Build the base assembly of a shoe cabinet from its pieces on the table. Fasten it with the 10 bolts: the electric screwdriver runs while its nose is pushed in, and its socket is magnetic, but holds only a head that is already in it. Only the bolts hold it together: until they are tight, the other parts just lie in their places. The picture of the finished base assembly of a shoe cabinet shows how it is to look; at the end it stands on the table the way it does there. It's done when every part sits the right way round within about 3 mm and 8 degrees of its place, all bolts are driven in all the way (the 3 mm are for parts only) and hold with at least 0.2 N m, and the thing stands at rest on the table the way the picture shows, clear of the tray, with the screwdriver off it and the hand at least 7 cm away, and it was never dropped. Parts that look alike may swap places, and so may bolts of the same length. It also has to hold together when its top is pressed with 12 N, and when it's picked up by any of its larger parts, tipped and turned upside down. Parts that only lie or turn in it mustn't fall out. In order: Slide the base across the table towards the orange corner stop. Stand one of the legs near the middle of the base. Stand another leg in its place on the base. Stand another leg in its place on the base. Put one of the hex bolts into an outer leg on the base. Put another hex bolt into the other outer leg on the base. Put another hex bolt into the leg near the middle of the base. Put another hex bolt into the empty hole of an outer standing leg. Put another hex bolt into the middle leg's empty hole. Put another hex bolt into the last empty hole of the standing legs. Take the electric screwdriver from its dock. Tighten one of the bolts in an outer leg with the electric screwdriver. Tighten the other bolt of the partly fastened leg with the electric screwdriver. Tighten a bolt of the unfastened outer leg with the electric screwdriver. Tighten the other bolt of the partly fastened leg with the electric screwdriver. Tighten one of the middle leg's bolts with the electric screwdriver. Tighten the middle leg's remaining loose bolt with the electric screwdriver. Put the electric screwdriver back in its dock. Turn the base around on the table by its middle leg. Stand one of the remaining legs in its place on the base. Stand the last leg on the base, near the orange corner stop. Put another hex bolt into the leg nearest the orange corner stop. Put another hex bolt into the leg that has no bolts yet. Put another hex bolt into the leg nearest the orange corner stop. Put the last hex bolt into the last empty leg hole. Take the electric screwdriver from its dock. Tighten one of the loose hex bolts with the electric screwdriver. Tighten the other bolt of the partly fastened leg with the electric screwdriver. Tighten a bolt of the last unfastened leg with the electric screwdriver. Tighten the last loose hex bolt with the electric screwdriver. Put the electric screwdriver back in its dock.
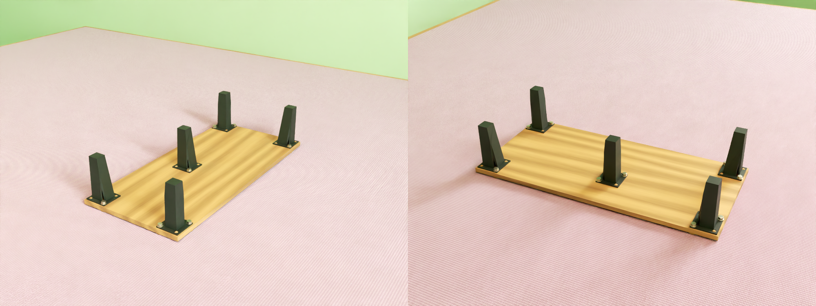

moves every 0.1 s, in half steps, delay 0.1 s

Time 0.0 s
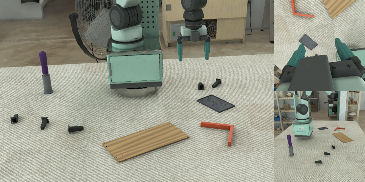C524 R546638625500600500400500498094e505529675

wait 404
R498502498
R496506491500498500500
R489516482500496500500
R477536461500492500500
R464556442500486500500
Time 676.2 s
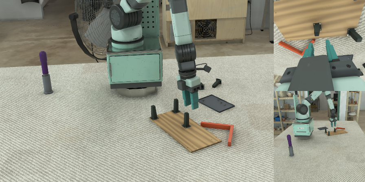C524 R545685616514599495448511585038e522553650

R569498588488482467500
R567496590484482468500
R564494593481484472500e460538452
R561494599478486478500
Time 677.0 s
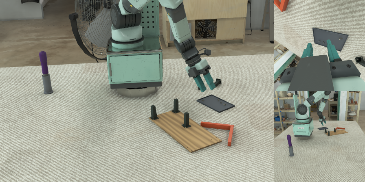C524 R568684655544587476438548562044e514561639

R516498590468490520500
R510498579469490525500
R509498573469490527500e587500610
R502498565472490529500
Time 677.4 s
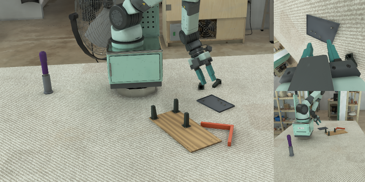C524 R571684672534585460427551546044e539561659

R497500560474492530500
R495498558474492532500
R492500553476490532500
R490498551478490532500
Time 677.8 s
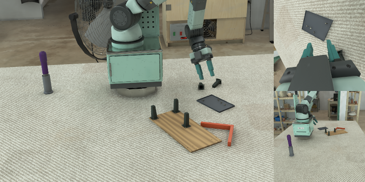C524 R570683685519582446414541532044e551562678

R491498547478490532500
R493498548477490534500
R490500545479490535500
R488498541480490533500
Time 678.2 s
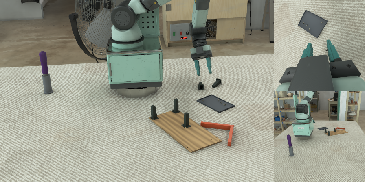C524 R568683694505575434405523520044e558567692

R486506540482490531500
R489520539482490531500
R492536529485492524500
R495552517491494515500
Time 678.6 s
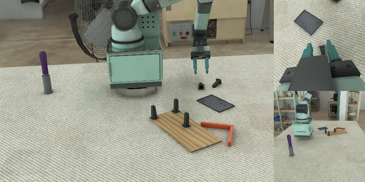C524 R566685703494566425401503511044e563575703

R497550506
R500536502e512536502
R502518500
R500508500
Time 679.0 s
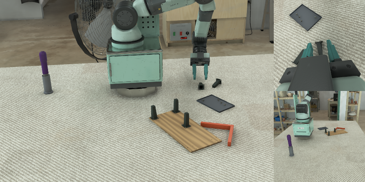C524 R565694704492564423400499509044e567586707

hold
hold
hold
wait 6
R502508502
